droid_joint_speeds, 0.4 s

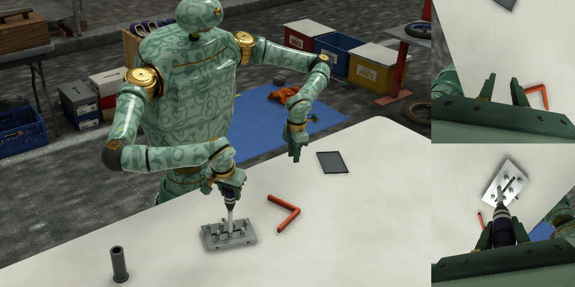R joints 76 52 -69 102 128 -104 -30, 467 -211 192, -11 33 -94, -94 -34 -1, 37. L joints 82 44 -90 117 106 -102 -11, 412 172 123, 0 0 -100, 90 -44 0, 32. Torso joints 313. Base. Camera 1303 -1057 1132, -62 58 -54, 69 72 -1

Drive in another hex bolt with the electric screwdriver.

[-0.01, 0.00, 0.00, 0.00, -0.01, 0.01, -0.01, 0.75, 0.00, 0.00, 0.00, 0.00, 0.00, 0.00, 0.00, 0.71, 0.000, 0.000, 0.000, 0.000]
